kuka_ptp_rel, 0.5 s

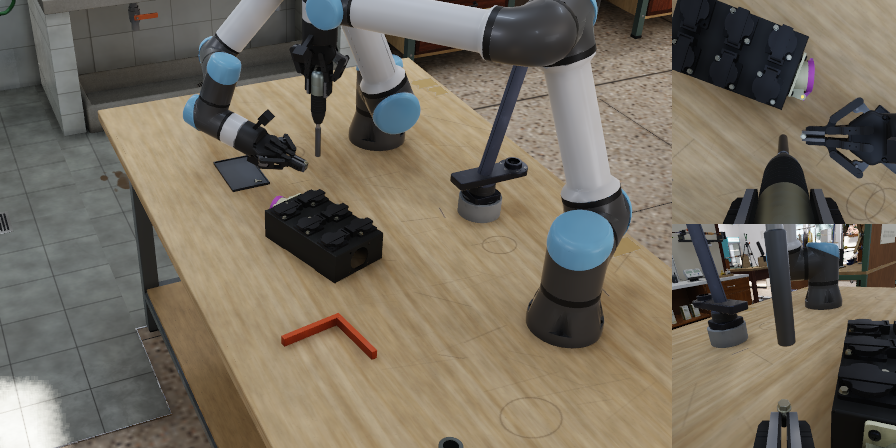R joints -13 22 117 67 55 16, 375 -210 863, -63 74 -26, 77 63 -9, 3. L joints 53 20 71 91 91 92, 342 -164 1076, 2 1 -100, 63 -78 0, 34. Camera 1084 1538 1946, -35 -76 -55, -91 41 2

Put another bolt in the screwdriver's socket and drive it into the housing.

R: PTP_REL {A1 1.95, A2 -1.61, A3 2.09, A4 -2.21, A5 -2.93, A6 -5.68}
R: GRIP(4.0)
L: GRIP(24.1)
